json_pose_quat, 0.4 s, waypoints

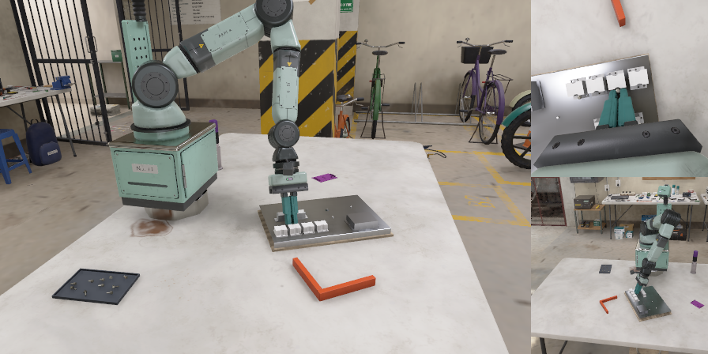R 382 -87 802, 16 -35 -92, -90 -44 1, 6. Camera 550 -932 1271, -25 89 -37, 97 26 -2
{"arm": {"position": [0.382, -0.087, 0.802], "rotation": [0.106, 0.832, -0.518, 0.165], "gripper": 0.006}}

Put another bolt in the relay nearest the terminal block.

{"arm": {"position": [0.382, -0.087, 0.798], "gripper": 0.004}}
